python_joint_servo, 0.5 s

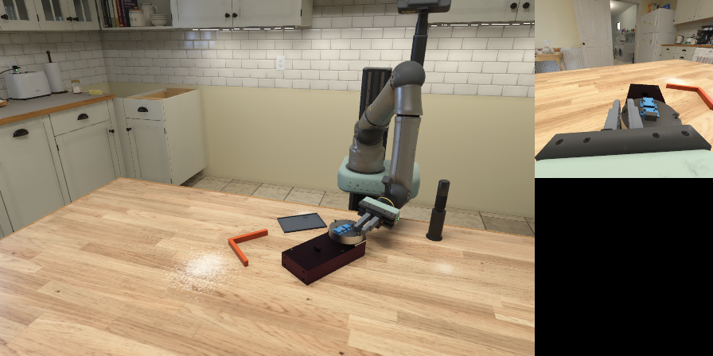R joints -25 44 -6 124 -133 70 -11, 619 41 91, 90 -41 -15, -41 -91 8, 12. Torso joints 431. Base. Camera 1518 95 608, -87 -32 -38, -34 94 -2
arm.servo_j([-0.429, 0.768, -0.099, 2.167, -2.326, 1.229, -0.188])
arm.gripper.move(0.012)
torso.move(0.431)
base.move(0.000, 0.000, 0.000)

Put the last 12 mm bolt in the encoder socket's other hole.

arm.servo_j([-0.439, 0.718, -0.089, 2.186, -2.253, 1.196, -0.234])
arm.gripper.move(0.022)
